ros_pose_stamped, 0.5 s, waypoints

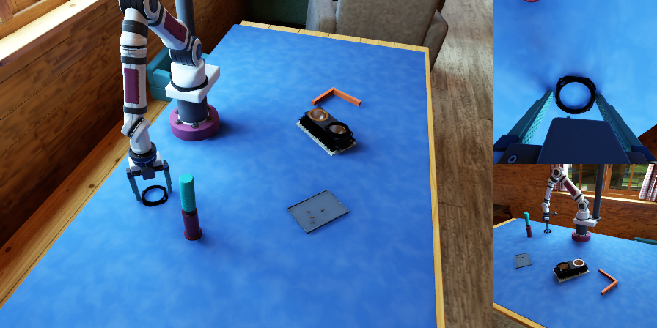R 21 -335 15, 0 0 -100, -80 -60 0, 79. Camera 486 -901 814, -22 67 -71, 95 31 0
pose: {position: {x: 0.0211, y: -0.3351, z: 0.0150}, orientation: {x: -0.896, y: 0.445, z: 0.001, w: 0.001}}
gripper: {position: 0.0792}

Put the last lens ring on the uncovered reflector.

pose: {position: {x: 0.0214, y: -0.3350, z: 0.0149}, orientation: {x: -0.898, y: 0.441, z: 0.002, w: 0.001}}
gripper: {position: 0.0762}
